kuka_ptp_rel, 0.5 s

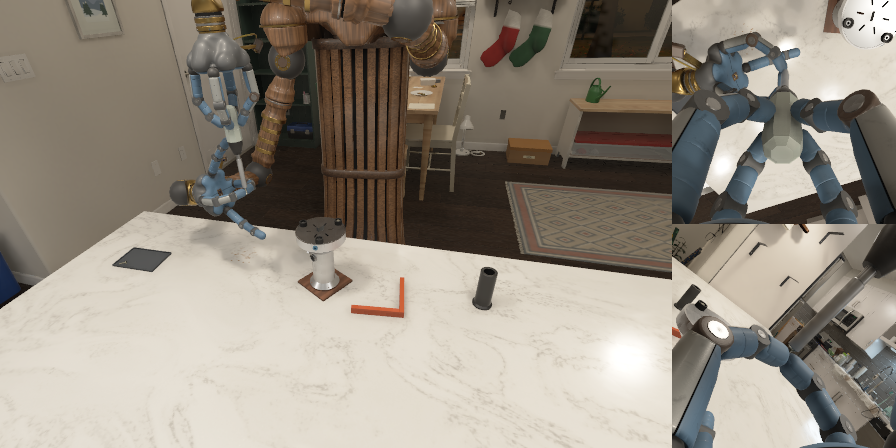R joints 86 19 -72 106 118 -74 18, 621 -212 1029, 34 91 23, 94 -35 1, 0, tips 0 -8 162, 131 0 168, 0 9 162, -131 0 168. L joints -4 107 -83 74 104 -102 3, 617 -218 1213, 0 1 -100, -23 97 1, 27, tips 0 22 178, 24 -1 177, -1 -24 178, -23 0 177. Torso joints 294. Base. Camera 1384 189 1434, -83 -18 -53, -19 98 -5

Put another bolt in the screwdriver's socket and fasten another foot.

L: PTP_REL {A1 0.47, A2 -0.08, A3 0.15, A4 0.44, A5 -0.03, A6 0.00, A7 -0.01}
L: GRIP(12.0)
